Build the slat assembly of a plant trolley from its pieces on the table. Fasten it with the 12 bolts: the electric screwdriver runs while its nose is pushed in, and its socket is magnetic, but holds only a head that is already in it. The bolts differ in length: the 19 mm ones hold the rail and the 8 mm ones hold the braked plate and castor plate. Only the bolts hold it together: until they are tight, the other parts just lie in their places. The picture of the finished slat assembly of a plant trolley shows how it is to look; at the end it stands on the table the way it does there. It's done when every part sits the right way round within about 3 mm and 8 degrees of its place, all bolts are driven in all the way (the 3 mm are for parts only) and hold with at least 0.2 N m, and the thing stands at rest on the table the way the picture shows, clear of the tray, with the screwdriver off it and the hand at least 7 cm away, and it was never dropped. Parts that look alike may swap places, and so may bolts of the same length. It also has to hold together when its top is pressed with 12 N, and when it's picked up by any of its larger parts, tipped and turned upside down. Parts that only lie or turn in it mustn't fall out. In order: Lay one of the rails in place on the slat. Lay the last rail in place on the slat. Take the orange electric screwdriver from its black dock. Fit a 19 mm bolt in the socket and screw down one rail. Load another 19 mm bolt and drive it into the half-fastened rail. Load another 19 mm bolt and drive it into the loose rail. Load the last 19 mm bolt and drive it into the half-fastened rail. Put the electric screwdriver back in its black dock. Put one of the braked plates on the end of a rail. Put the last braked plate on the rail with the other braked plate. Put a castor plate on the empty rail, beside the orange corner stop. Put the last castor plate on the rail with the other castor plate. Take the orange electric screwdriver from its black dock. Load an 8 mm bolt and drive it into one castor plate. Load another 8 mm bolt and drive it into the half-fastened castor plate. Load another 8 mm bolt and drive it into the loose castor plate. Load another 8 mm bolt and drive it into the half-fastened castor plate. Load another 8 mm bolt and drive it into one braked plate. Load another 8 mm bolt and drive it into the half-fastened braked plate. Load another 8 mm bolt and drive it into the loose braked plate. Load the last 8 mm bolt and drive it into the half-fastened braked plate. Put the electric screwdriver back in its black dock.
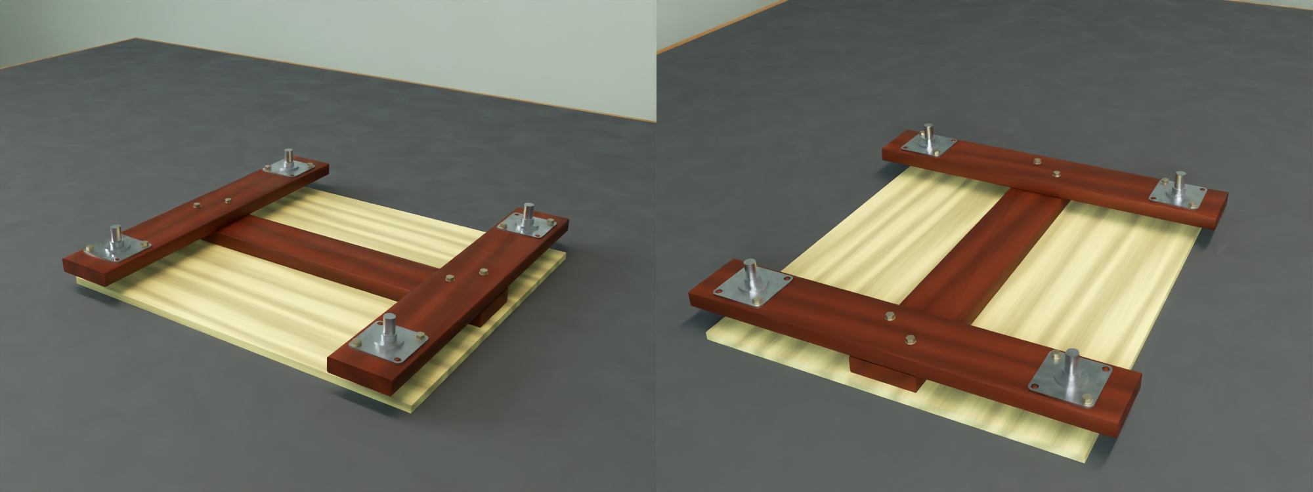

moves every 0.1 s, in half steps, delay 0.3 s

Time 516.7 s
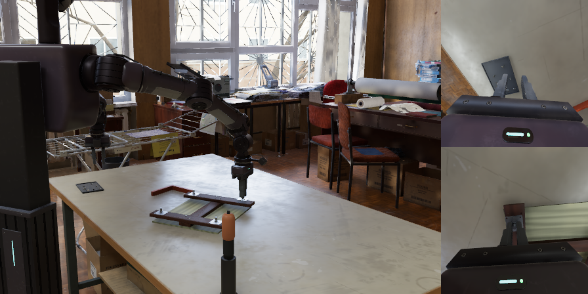C512 R521647714500600500457500410009e479539663 L357635802500600500599500512029e314528751

hold
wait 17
R498498496
R500498496500502500500
R501498493500504500500
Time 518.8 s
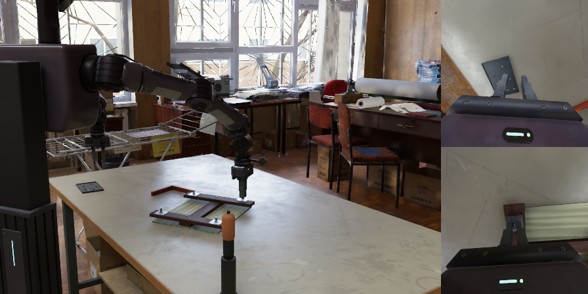C512 R520648714500600501457501410009e480539662 L357635801500600501599500512029e314528751

R503498492500504500500
R501500493
R498502496499502498500
R497502499
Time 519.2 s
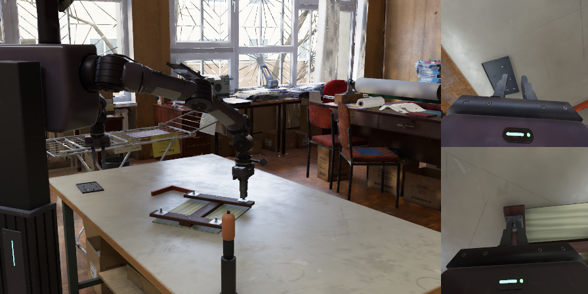C512 R522648713500600501455501411009e479540663 L357635802500600500599500512029e314528751

R497500499500500500500
hold
R495498498
R492500497
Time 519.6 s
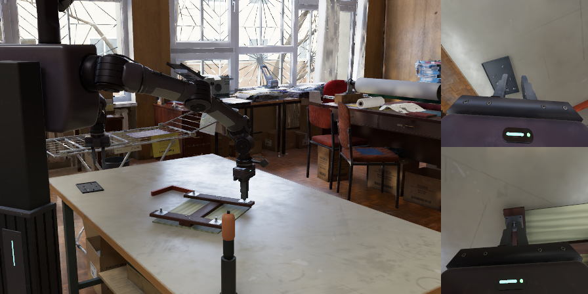C512 R522649713500600500454500411009e478541664 L357635801500600501599500512029e314528751

hold
R491498495
R492500492
R497500493
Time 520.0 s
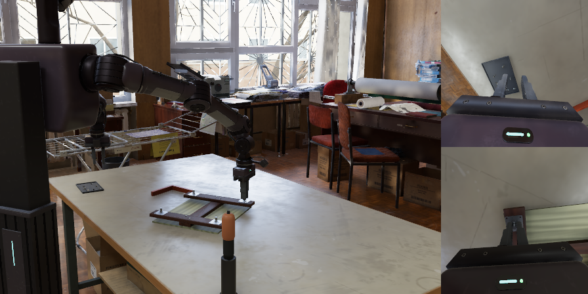C512 R522649713500600500454500411009e478541664 L356635801500600501599500512029e314528751

R499500494
R500500496
R499500498
hold
